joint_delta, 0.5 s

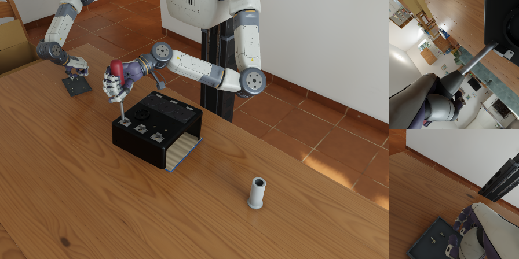R joints 70 40 -98 66 -83 101 36, 480 -341 786, -2 -17 -99, -100 8 0, 2, tips 18 34 106, 19 60 108, 6 43 74, -10 40 66, -21 39 60. L joints 31 33 -39 114 -10 -53 -45, 654 192 1027, 86 50 -6, -48 85 19, 0, tips 35 -58 106, 19 -34 73, 5 -35 74, -9 -30 72, -21 -27 70. Torso joints 705. Base. Camera 1078 919 1611, -55 -50 -66, -67 74 0

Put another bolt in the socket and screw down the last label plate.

R501501500502500500501499t500500500i500500500m500500500r500501500l500500500 L506501498510506487493500t498488493i501491484m501492477r498489475l499487474 B500500500
